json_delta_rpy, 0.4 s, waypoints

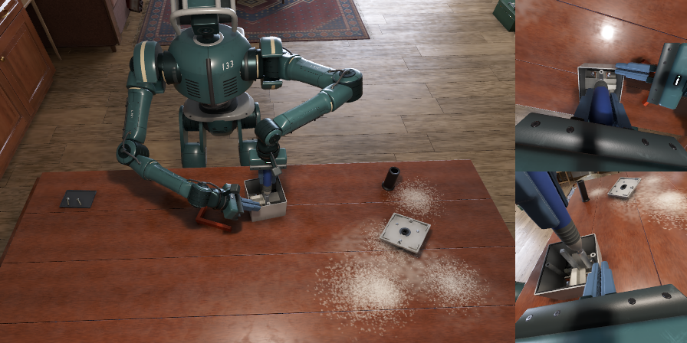R 481 130 99, -13 82 -55, 99 16 1, 4. L 438 171 189, 1 0 -100, -2 -100 0, 29. Base. Camera 1184 103 1121, -64 3 -77, 6 100 -1

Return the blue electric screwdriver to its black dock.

{"right": {"position": {"x": -0.4, "y": -1.5, "z": -11.7}, "rotation": {"roll": -1.5, "pitch": 0.1, "yaw": 0.1}, "grip": 0.06}, "left": {"position": {"x": 1.1, "y": 0.7, "z": 35.6}, "rotation": {"roll": -0.3, "pitch": 0.2, "yaw": 0.0}, "grip": 0.00}, "base": {"forward": 0.1, "left": -0.1, "turn_left": 0.0}}
